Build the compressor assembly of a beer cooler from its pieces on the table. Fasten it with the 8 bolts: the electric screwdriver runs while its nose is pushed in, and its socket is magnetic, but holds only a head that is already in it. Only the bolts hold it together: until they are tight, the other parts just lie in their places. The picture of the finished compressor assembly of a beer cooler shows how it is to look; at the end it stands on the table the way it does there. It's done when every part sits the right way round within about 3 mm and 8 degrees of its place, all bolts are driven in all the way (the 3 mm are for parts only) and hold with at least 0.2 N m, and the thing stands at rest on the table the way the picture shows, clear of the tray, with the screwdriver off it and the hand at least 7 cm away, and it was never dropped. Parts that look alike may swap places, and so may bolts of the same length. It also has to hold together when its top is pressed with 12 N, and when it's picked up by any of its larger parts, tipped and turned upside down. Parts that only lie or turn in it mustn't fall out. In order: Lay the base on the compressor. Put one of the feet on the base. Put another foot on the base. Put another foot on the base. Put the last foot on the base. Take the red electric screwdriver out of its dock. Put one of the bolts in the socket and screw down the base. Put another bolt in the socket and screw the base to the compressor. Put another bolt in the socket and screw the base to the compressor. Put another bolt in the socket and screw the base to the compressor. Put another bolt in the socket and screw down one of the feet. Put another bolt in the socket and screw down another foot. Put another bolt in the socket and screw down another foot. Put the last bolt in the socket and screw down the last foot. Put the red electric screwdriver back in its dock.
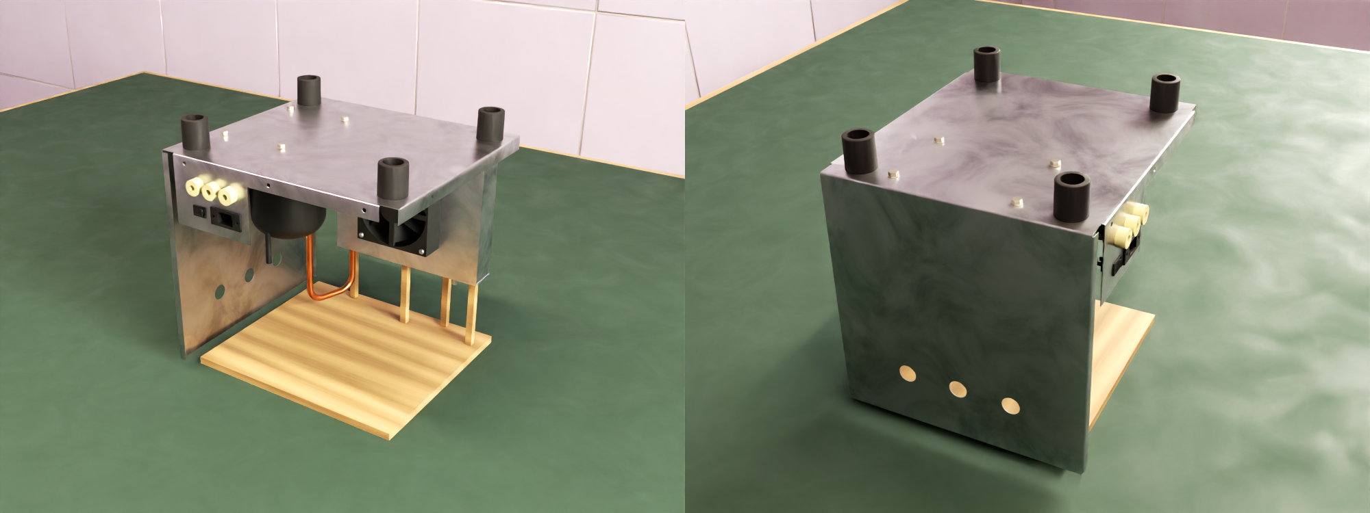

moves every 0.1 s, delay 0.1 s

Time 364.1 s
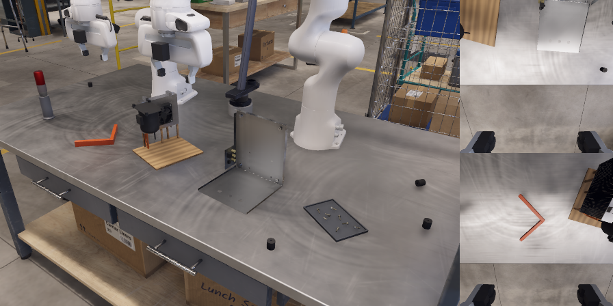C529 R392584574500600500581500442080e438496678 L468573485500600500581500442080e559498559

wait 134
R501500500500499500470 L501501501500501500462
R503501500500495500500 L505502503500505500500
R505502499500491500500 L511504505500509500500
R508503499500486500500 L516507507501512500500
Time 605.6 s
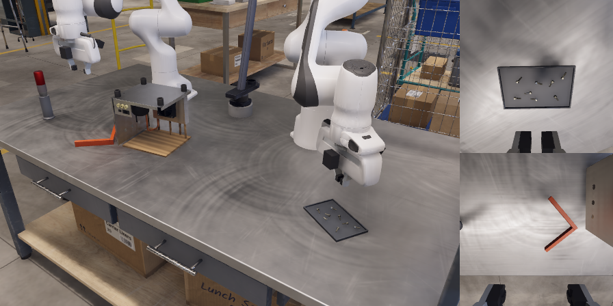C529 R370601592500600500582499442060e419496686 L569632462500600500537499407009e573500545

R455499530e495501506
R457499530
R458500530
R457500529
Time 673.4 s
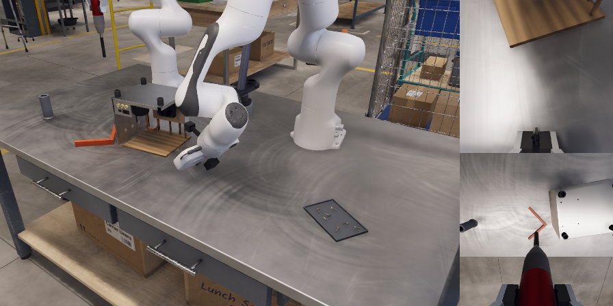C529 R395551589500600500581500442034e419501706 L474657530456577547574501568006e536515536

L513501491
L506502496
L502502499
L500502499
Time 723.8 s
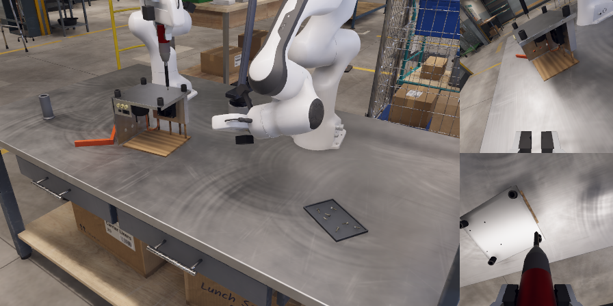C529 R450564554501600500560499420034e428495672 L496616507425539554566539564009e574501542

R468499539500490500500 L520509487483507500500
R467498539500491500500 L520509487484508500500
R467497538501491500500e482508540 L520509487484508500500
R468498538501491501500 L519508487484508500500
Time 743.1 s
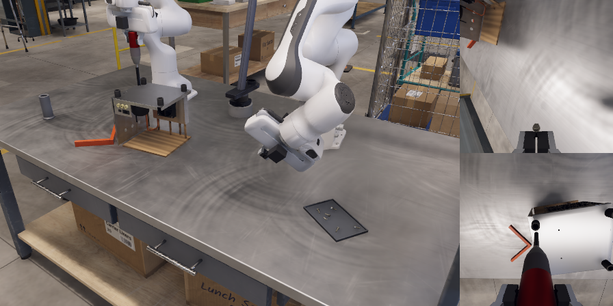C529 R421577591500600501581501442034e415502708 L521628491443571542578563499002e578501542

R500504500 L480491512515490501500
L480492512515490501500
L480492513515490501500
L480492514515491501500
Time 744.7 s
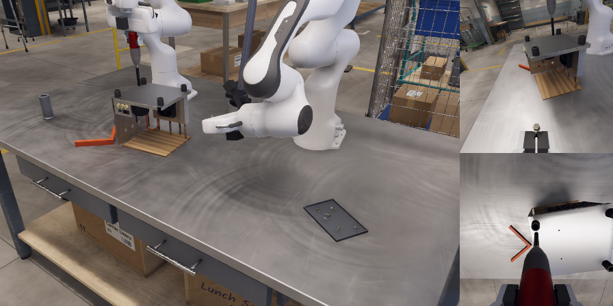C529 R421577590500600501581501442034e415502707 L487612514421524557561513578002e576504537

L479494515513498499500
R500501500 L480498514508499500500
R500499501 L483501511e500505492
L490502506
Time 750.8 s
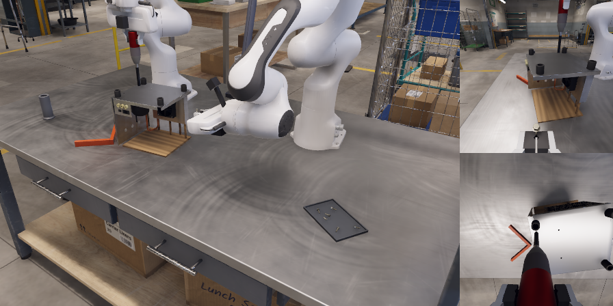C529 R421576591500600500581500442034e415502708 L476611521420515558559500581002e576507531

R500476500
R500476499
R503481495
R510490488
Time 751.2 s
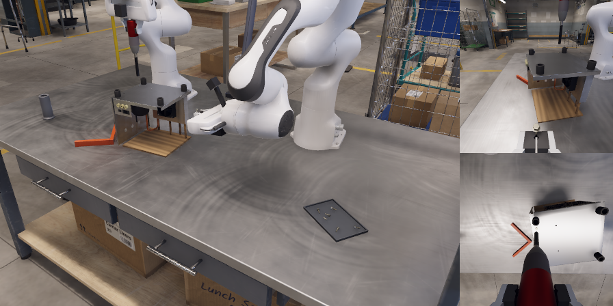C529 R421567591500600500581500442034e415503710 L476611521420515558559500581002e576507531

R518497480e501491477
R525498471
R530497465
R533497463
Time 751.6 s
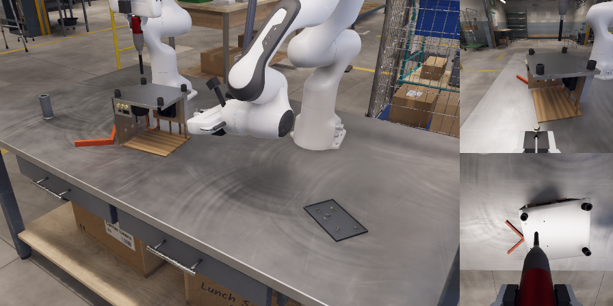C529 R428564582500600501581501442034e416499701 L476611521420515558559501581002e576507531

R532497462
R532497462
R532497462
R532496462
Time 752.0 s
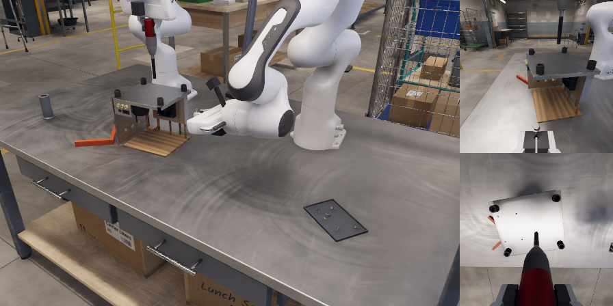C529 R442563566500600501581501442034e423496683 L476611521420515558559500581002e576507531

R532496462
R532496461
R531496460
R531495460
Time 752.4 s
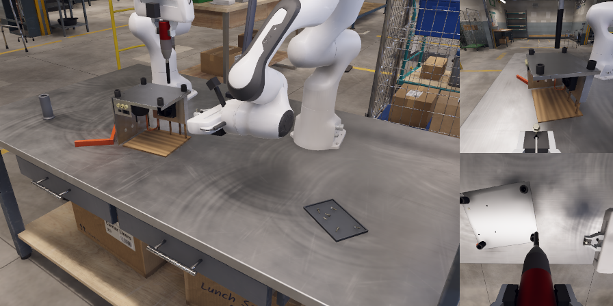C529 R455561549500600501581501442034e431496665 L476611521420515558559500581002e576507531

R532495461
R532496462
R530499465
R525503469
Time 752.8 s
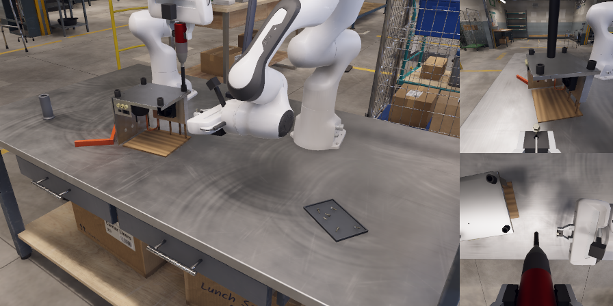C529 R469560532500600501581501442034e439502648 L476611521420515558559500581002e576507531

R518509476
R509515487e510509489
R503515496
R500508500
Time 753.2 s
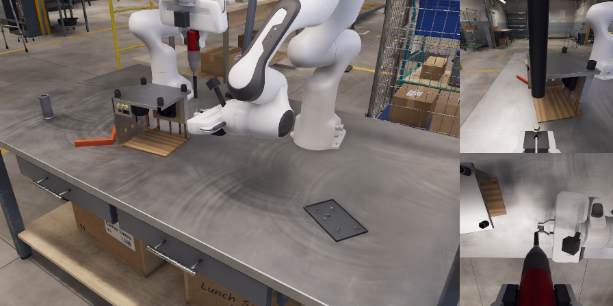C529 R477563522500600501581501442034e445508637 L476611521420515558559500581002e576507531

L500500501
hold
hold
hold
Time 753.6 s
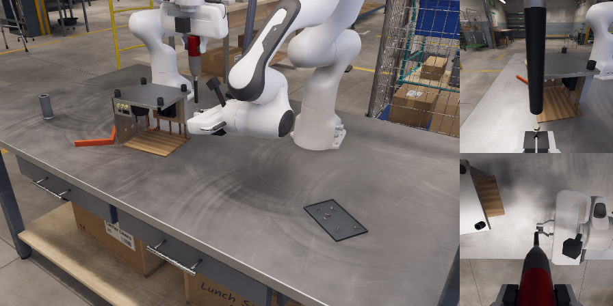C529 R477566522500600501581500442034e445508637 L477611521420515558559500581002e576507531

R500499500
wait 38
R500500500500502500500
R500501500500505500500
R501502499500508500500
R501503499500512500500
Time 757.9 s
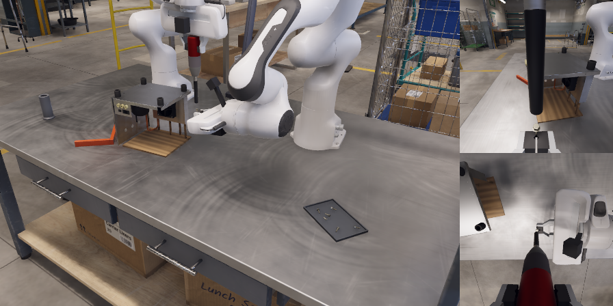C529 R477566522500600501579500439034e445508637 L476611521420515558559500581002e576507531

R501504499500515500500
R501504500500516500500
R501505500500515500500
R501505500500515500500
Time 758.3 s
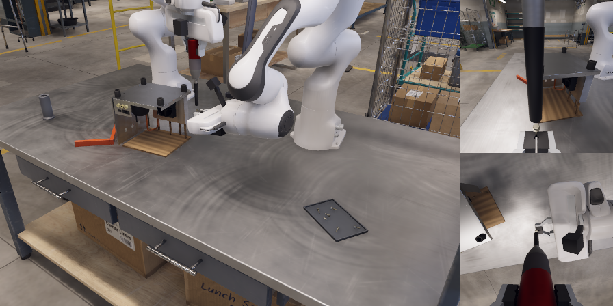C529 R477568521500600501565500424034e446508637 L476611521420515558559500581002e576507531

R500504500500516500500 L500499500
R500503500500515500500
R500502500500513500500
R500502500500510500500
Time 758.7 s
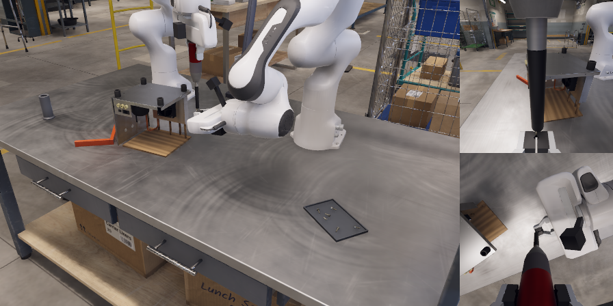C529 R477570521500600501545500411034e446508637 L476611521420515558559501581002e576506532

R500500500500496500500
R500500500500471500500
R500500500500453500500
R499500500500448500500
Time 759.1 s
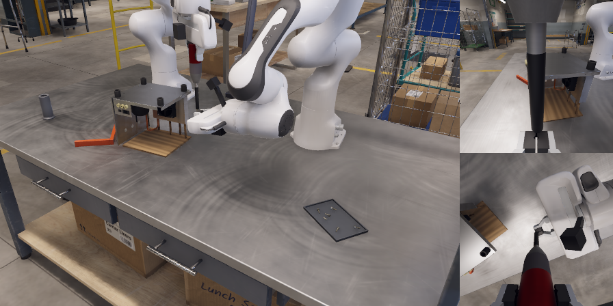C529 R477570521500600501555500416034e446508637 L477611521420515558559500581002e576506531

R499501500500448500500
R499501500500448500500
R499501500500468500500
R500501500499510500500
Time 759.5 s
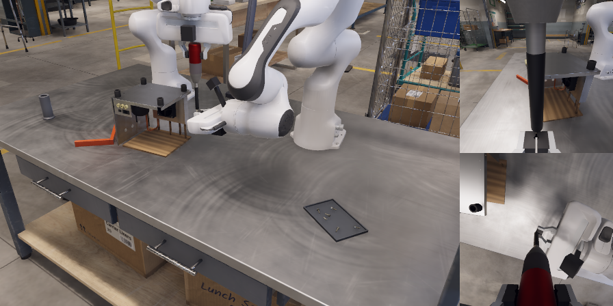C529 R477570521500600501598501481034e444508636 L476611521420515558559500581002e576506531

R501501500499542500500
R501501499500552500500
R500501499500552499500
R500501500500552500500
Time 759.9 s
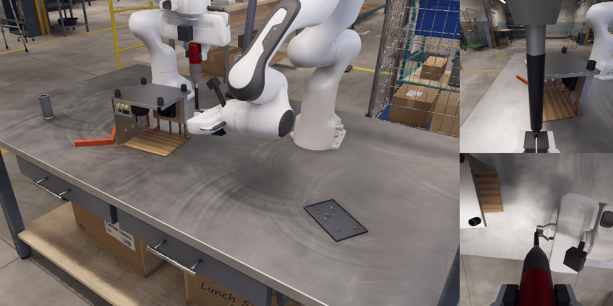C529 R477571521499600501582501442034e445508636 L477611521420515558559500581001e576507531

R501501500500542500500 L500499500
R501501500500521500500
hold
R500501500500500499500
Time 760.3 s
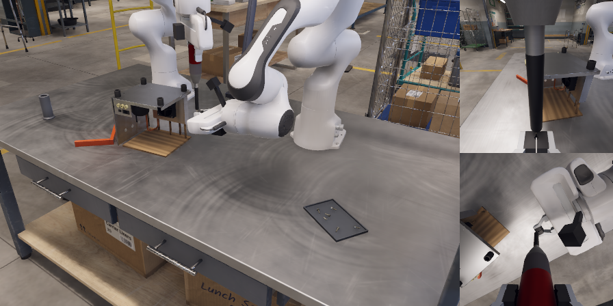C529 R477571521500600501536501407034e446509636 L477611521420515558559500581001e576506531

hold
hold
hold
hold
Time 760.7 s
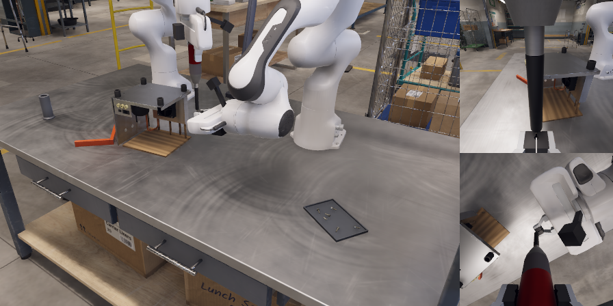C529 R477571521500600501536501407034e446509636 L477611521420515558559500581001e576506531

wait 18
R501499500
R501497500500499500500
R501495500500496500500
R500494500500491499500
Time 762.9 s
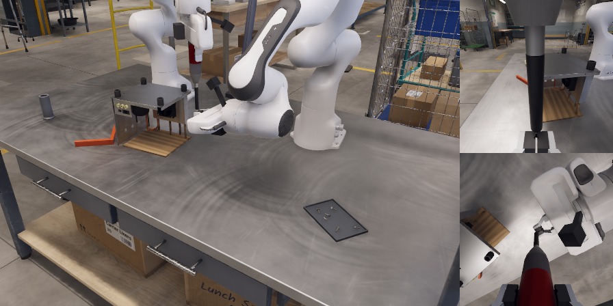C529 R477570521499600501537501407034e446509636 L477611521420515558559501581002e576506531

R499494500500487499500e502499502
R499494500500484500500
R500494500500483500500
R499495500500483500500
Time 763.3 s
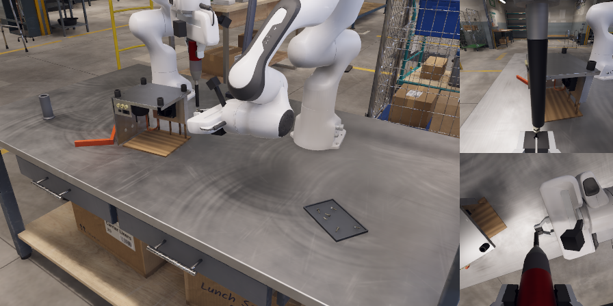C529 R477568521500600501556501417034e446508637 L476611521420515558559501581002e576506531

R500495499499482500500
R501495499499483500500 L500501500
R501495500500485500500
R500496500500489500500 L500500500
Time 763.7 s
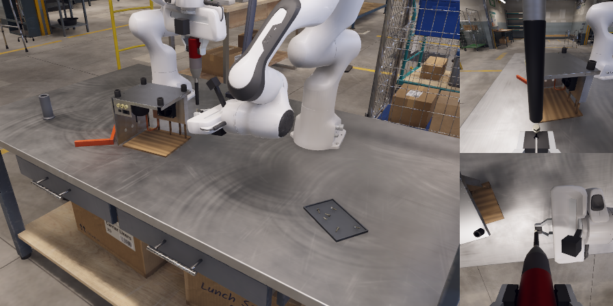C529 R477567521500600500575500434034e445508636 L477611521420515558559500581002e576506531

R499497500500493500500
hold
R500499500
R501499500500500500500
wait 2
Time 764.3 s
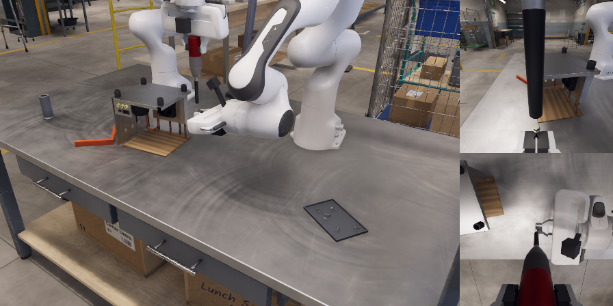C529 R477566521500600500581500442034e445508636 L477611521420515558559500581002e576507531

hold
hold
hold
hold
hold
R500499500500499500500
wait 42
R500500500500502500500
R500501500500505500500
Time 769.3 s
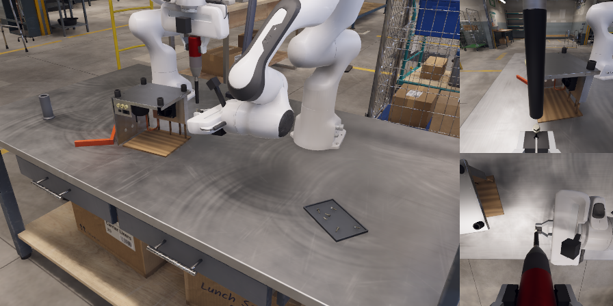C529 R477566521500600501582500442034e445508636 L477611521420515558559500581002e576507531

R500502501500509500500
R500503501500512500500
R499503500500515500500
R499504500500516500500
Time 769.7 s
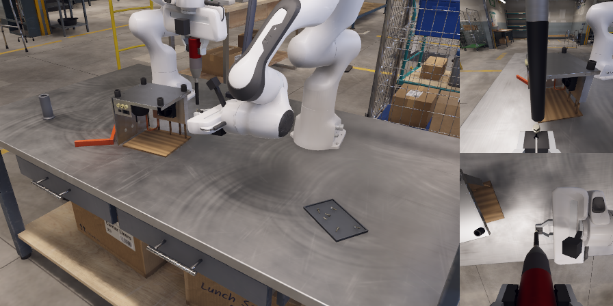C529 R477567521500600501574500432034e445508637 L477611521420515558559501581002e576507531

R500505500500516500500
R500505500500515500500
R500504500500515500500
R500502500500515500500
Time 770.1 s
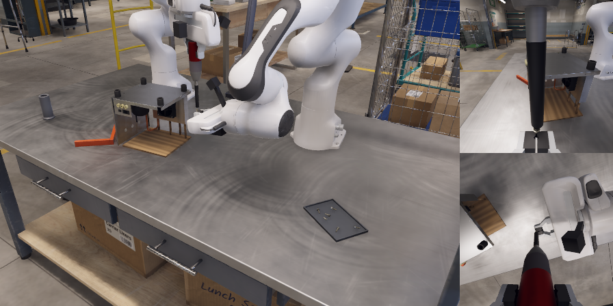C529 R477569521500600501555500416034e446508637 L477611521420515558559500581002e576507531

R500501500500513500500
R499501499500510500500
R499501499500496500500
R500500500500471500500
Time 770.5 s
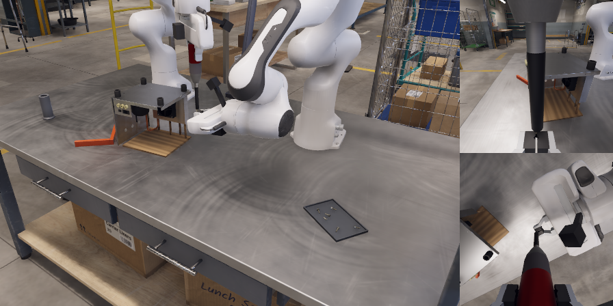C529 R477571521500600501537500407034e446508637 L477611521420515558559500581002e576507531

R500499501500453500500
R500499501500449500500
R500500500500449500500
R499500500500449500500
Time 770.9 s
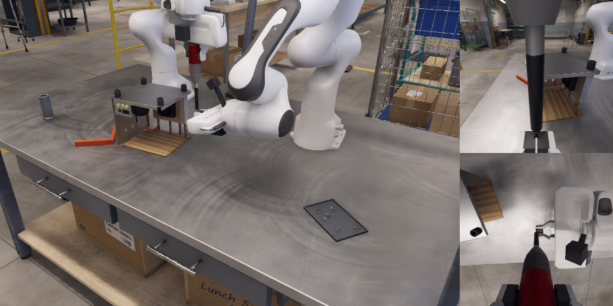C529 R477571521500600501583500444034e445508636 L477611521420515558559501581002e576507531

R499500500500469500500
R499499500500511500500
R500499500500542501500
R501499500500551501500
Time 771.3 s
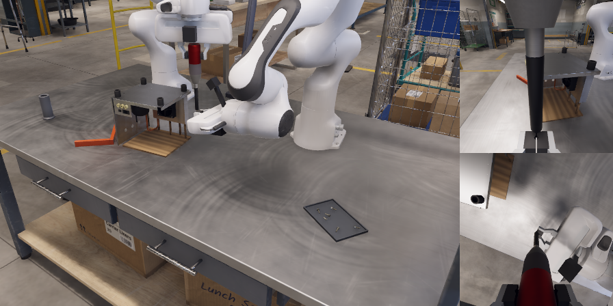C529 R477571521500600501597500476034e444508636 L476611521420515558559500581001e576507531

R500500500500551501500e506500502
R500499500500551499500
R502499500500541499500
R502499500500521499500
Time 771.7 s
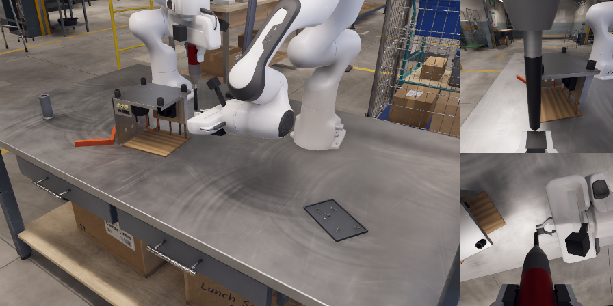C529 R477571521499600501552501415034e446508637 L477611521420515558559501581000e576507531

R500499500500493500500 L500500500
hold
R499499500
hold
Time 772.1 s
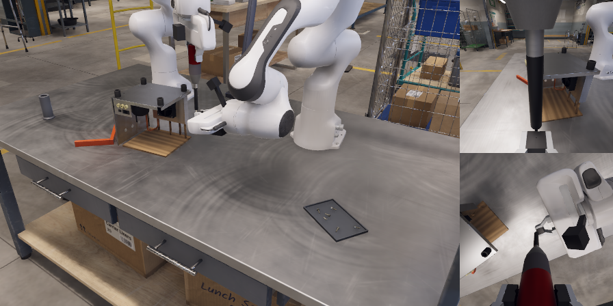C529 R477571521499600501546501411034e446509636 L477611521420515558559500581000e576507531

hold
hold
L500500500500500500514
L500500500500500500512
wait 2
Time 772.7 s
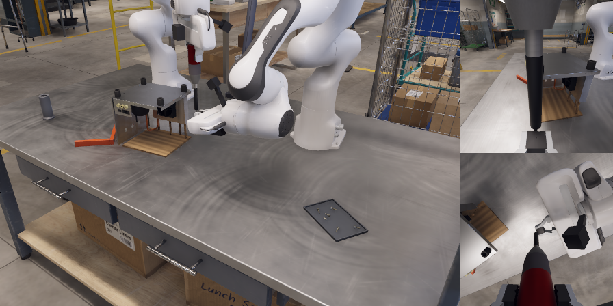C529 R477571521500600501545501411034e446508636 L477611521420515558559500581000e576507531

hold
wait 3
R500498500
R500495500
R500491500
